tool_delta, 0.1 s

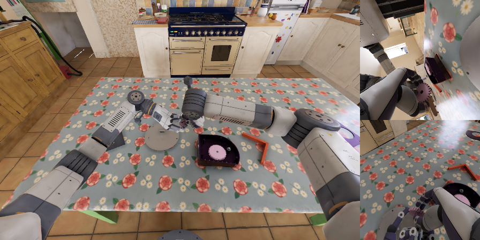R 22 464 434, -54 79 29, 82 42 38, 20, tips 16 31 124, 23 67 125, 7 67 125, -10 41 61, -22 40 54. L 7 476 434, 85 42 33, -35 -2 94, 47, tips 15 -15 124, 23 -77 125, 6 -78 125, -10 -43 56, -22 -42 51. Base. Camera 1381, 0 73 69, 100 0 0

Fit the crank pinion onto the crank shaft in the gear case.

R499499499500500500508t499492501i500500500m500500500r500498503l501500504 L500500501500500500485t501481497i499508499m500507499r500500500l500501500 B500500500
